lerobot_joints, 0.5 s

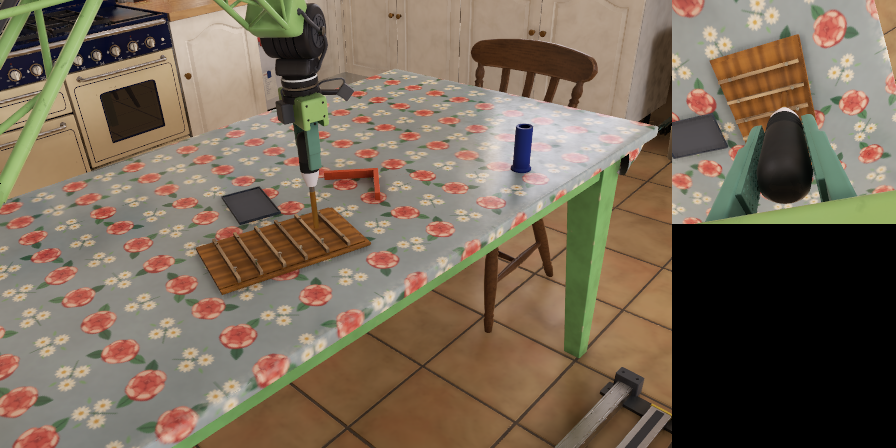R joints 7 47 80 -1 52 43, 987 -120 180, 0 -2 -100, -75 -66 1, 36. Torso joints 609. Base. Camera 28 -458 633, 83 26 -50, 25 -96 -7
{"j1.pos": 7.1, "j2.pos": 47.3, "j3.pos": 79.8, "j4.pos": -1.3, "j5.pos": 52.5, "j6.pos": 42.7, "grip.pos": 35, "t1.pos": 609.0, "forward.pos": 0.0, "left.pos": 0.0, "turn_left.pos": 0.0}

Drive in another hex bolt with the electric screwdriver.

{"j1.pos": 7.3, "j2.pos": 47.1, "j3.pos": 80.5, "j4.pos": -1.0, "j5.pos": 51.8, "j6.pos": 42.8, "grip.pos": 0, "t1.pos": 609.1, "forward.pos": 0.0, "left.pos": -0.1, "turn_left.pos": 0.0}
